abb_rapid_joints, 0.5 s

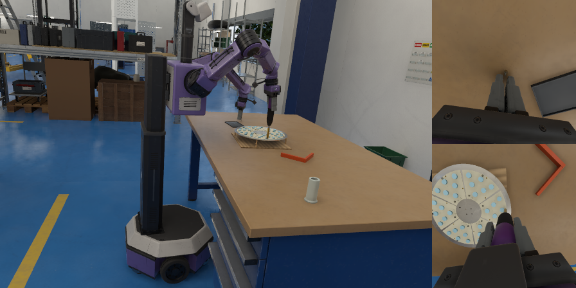R joints 147 34 39 112 -38 -73 74, 489 -174 227, 17 -1 -99, -3 -100 0, 35. L joints 116 29 3 66 -7 -62 156, 566 456 24, -6 4 -100, -52 -85 0, 8. Torso joints 686. Base. Camera -311 -1701 523, 30 91 -29, 95 -29 8
T_ROB_R: MoveAbsJ [147.1,34.4,39.2,111.8,-38.3,-73.5,74.1], vmax, fine, tool0;
T_ROB_R: g_MoveTo 35.3;
T_ROB_L: MoveAbsJ [116.1,28.7,3.3,65.6,-7.1,-61.8,155.9], vmax, fine, tool0;
T_ROB_L: g_MoveTo 7.8;
Set_torso [685.9];
Set_base [0.0,0.0,0.0];

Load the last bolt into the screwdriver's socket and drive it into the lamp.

T_ROB_R: MoveAbsJ [147.0,34.5,39.1,111.8,-38.3,-73.3,73.9], vmax, fine, tool0;
T_ROB_R: g_MoveTo 0.1;
T_ROB_L: MoveAbsJ [114.5,29.1,4.0,65.1,-7.8,-60.6,153.0], vmax, fine, tool0;
T_ROB_L: g_MoveTo 8.9;
Set_base [-0.1,0.0,0.0];
